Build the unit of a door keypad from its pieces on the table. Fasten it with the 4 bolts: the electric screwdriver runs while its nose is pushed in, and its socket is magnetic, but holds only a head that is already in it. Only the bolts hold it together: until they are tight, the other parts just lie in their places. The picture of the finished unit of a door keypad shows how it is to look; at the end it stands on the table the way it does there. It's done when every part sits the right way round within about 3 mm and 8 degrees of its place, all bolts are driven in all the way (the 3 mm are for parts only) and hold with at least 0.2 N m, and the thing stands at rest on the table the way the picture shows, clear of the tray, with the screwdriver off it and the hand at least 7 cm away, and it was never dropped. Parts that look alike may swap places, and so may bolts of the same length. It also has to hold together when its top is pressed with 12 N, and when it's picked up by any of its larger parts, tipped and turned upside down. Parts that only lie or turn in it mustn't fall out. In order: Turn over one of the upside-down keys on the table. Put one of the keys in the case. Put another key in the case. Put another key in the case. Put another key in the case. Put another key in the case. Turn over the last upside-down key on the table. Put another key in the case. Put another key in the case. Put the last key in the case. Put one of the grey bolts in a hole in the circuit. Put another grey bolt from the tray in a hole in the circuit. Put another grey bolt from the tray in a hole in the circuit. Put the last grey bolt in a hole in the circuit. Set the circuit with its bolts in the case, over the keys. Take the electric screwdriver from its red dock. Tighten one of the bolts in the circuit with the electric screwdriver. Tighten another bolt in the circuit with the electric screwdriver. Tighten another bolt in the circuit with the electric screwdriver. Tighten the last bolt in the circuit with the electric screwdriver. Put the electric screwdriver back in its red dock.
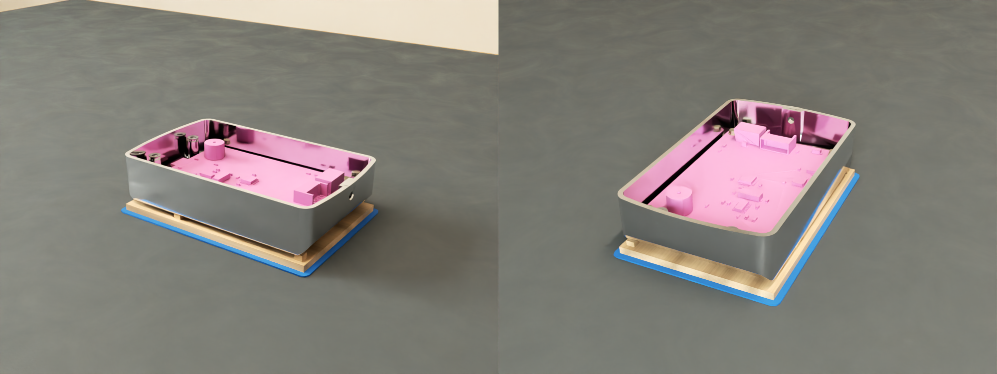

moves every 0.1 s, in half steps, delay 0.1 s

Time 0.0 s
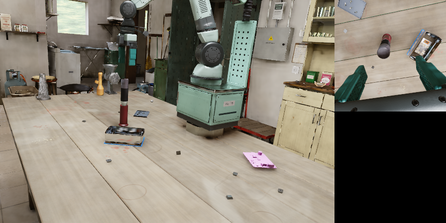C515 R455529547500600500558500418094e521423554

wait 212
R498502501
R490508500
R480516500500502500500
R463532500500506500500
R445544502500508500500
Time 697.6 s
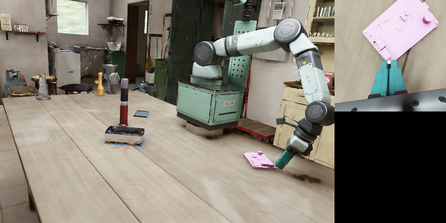C515 R608601454466592518548500588006e616486496

hold
R500504500
R500504500
R500504500
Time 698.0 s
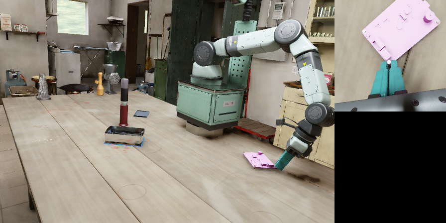C515 R608602454466592517547501588006e616487497

hold
hold
hold
hold
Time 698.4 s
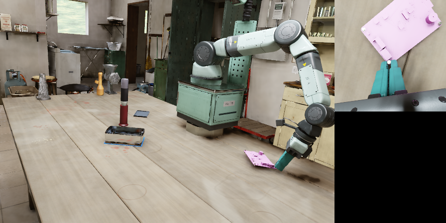C515 R608602454466592517547501588006e616487497

hold
hold
hold
hold
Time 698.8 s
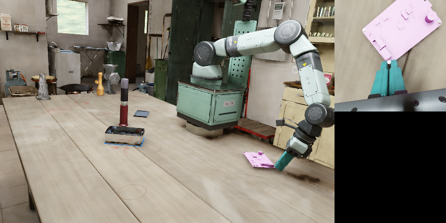C515 R608602454466592517547501588006e616487497

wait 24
R500502500
hold
hold
R500500500500500500504
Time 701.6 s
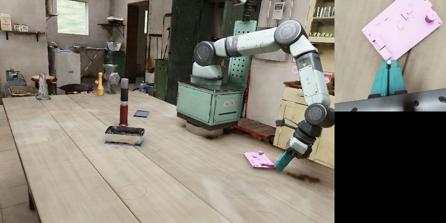C515 R608603454466592517547501588006e616487496

hold
hold
hold
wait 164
R502492499
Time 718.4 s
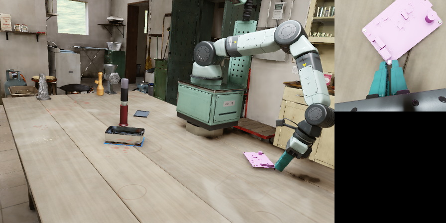C515 R608603454466592517547501588010e616487496

R502480499500500500505
R499464506499508498500
R494448516498520494500
R492452530493536487500
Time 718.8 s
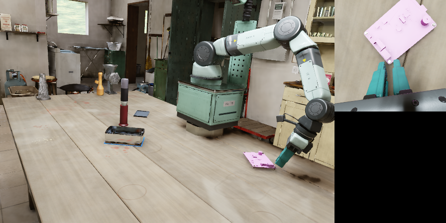C515 R608595456469593519553501585015e615480498

R490474541488550484504
R488492548484560484500e479444515
R485498550482564486503
R486500552481564487500
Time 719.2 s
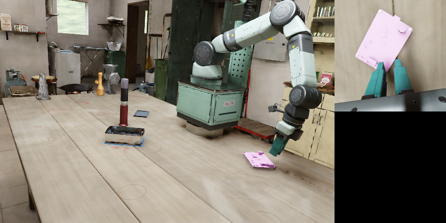C515 R605592467489598516586501551022e610467501

R486504552479564488503
R487508551479562491500
R487514547481556494500
R488518535485542496500
